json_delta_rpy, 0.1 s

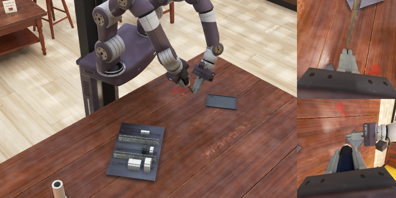R 385 -104 221, 15 54 -83, 21 80 56, 33. L 407 -2 96, -14 -55 -82, -97 26 0, 2. Base. Camera 860 -1362 1218, -35 68 -64, 89 46 1

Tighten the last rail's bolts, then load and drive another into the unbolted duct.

{"right": {"position": {"x": -0.4, "y": 2.2, "z": -1.7}, "grip": 0.00}, "left": {"grip": 0.00}}
